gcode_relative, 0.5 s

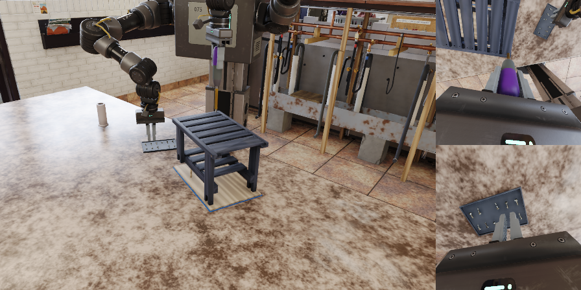R 412 -151 44, 0 0 -100, 55 -83 0, 9. L 408 128 377, 0 -1 -100, -71 -71 1, 33. Base. Camera 1478 518 624, -85 -30 -44, -35 94 3

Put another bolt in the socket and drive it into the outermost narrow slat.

T1 G91 G1 X0.0 Y0.0 Z0.0 A0.0 B0.0 C0.0 S9.3
T2 G91 G1 X-0.4 Y-0.4 Z-0.3 A0.0 B0.0 C0.0 S0.0
